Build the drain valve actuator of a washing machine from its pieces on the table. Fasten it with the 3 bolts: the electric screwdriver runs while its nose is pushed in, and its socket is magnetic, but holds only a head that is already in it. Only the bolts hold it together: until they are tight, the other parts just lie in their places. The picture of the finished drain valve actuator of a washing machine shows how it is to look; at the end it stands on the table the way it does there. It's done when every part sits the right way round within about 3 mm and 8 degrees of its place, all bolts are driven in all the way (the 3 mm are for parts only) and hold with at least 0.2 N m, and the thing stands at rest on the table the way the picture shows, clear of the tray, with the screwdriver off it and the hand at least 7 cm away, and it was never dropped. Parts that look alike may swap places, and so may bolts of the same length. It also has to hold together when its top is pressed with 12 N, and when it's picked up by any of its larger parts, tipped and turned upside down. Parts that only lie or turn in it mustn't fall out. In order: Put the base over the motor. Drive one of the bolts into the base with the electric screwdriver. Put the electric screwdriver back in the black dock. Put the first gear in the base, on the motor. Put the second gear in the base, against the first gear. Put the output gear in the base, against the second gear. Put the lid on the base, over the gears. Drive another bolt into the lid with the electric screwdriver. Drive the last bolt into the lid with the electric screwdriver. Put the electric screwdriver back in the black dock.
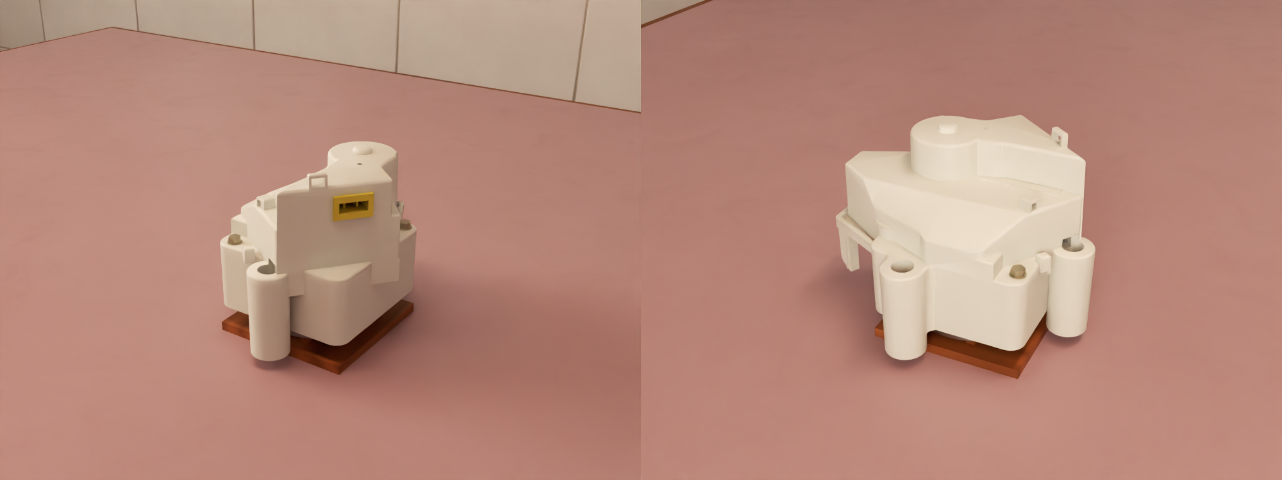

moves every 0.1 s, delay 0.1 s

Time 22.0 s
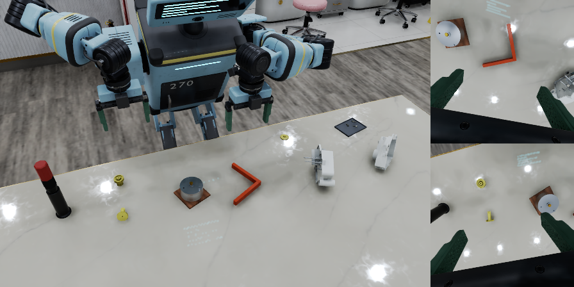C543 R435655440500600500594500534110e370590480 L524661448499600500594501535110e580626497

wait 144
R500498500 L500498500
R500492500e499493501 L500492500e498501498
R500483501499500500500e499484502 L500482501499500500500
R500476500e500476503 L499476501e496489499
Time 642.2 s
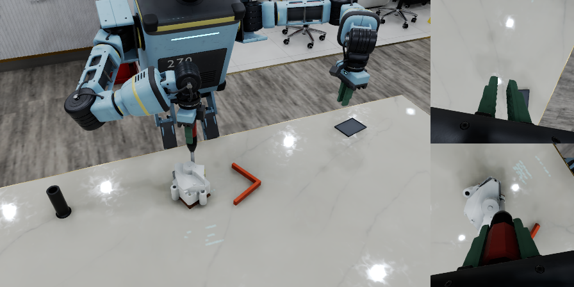C543 R481676449500600500518500598034e407645444 L606664483499600499468501595015e615615559

R501502500e497492499
R501499500499500500500e498491498
R501494500e499488498
R501488500e499484497
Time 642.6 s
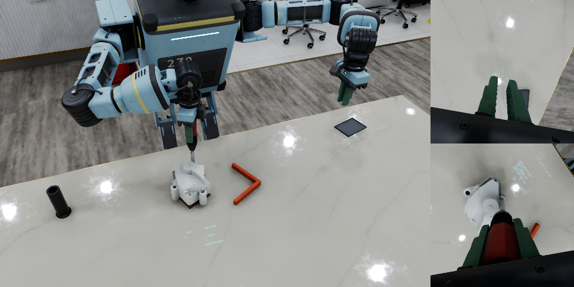C543 R481675449499600500518500598034e407641443 L606664483499600499468500595015e615615559

R501479501e499476497
R500476501e499472497
R500476500e499471498
R500481500500500500500e499476499
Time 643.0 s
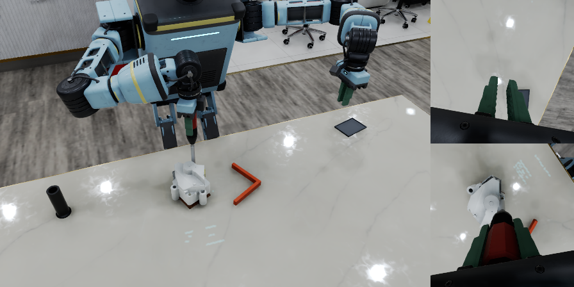C543 R481667450500600499518501598034e407631442 L606664483499600499468501595015e615615559

R500486500e499481500
R500492500
hold
hold
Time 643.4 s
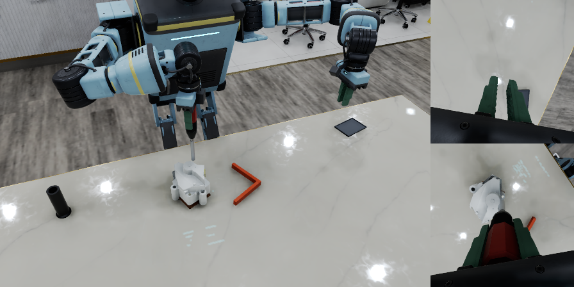C543 R481662450500600499518501598034e406624442 L606664483499600499468500595015e615615559

hold
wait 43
R500498500
R499494500500501500500e498493500
R497489501500503500500e496486501
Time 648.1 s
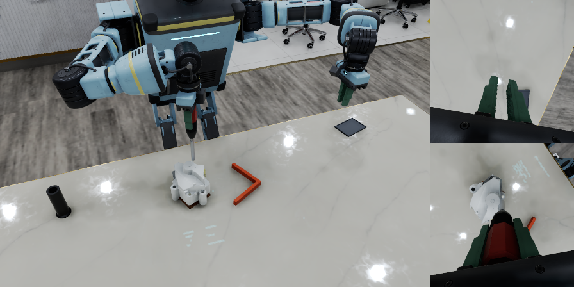C543 R481662450500600499518501598034e406624442 L606664483499600499468500595015e615615559

R491483500500506500500e490480502
R483478498500509500500
R473476495500510500500e473483507
R464476492500511499500e463477512
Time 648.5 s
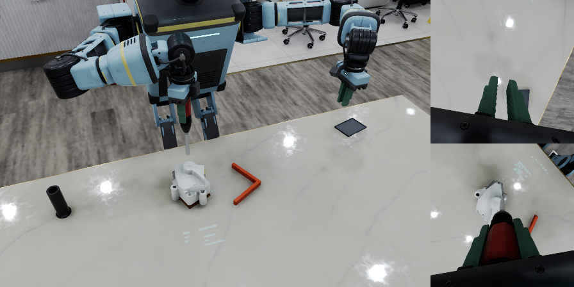C543 R476654449500600499528501596034e402617443 L606665483499600499468500595015e615615559

R456482490500511500500
R452490488501509500500
R451491485500507500500e455501519
R450496485500507500500 Le500501500
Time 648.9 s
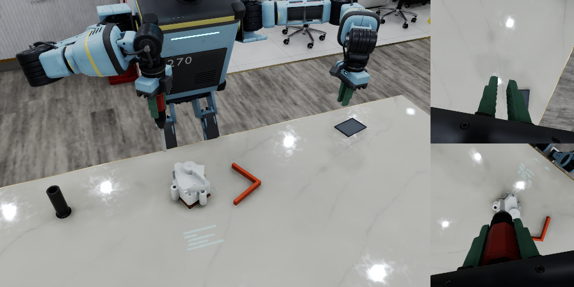C543 R456647444501600499542500591034e384612448 L606664483499600499468500595015e615615559

R449498484500507500500
R448501484501506501500
R449497484500505500500
R451500485500505500500e468504526
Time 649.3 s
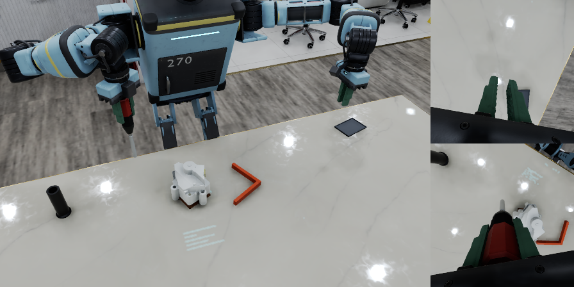C543 R434647436501600500551500586034e365615458 L606664483499600499468501595015e615615559

R452501484500505500500
R452501484500505501500
R451502484499504501500
R450504484500504500500
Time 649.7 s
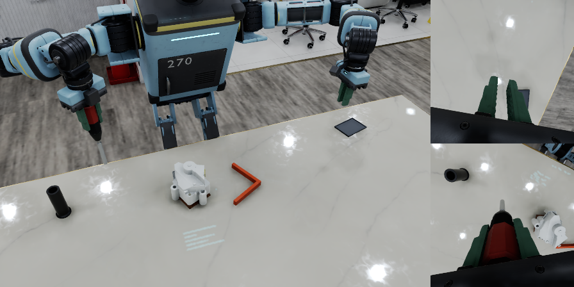C543 R412648429501600500557500582034e353618469 L606664483499600499468501595015e615615559

R450504485500504500500
R450504484500504500500
R453506484500504500500
R458508485500503501500
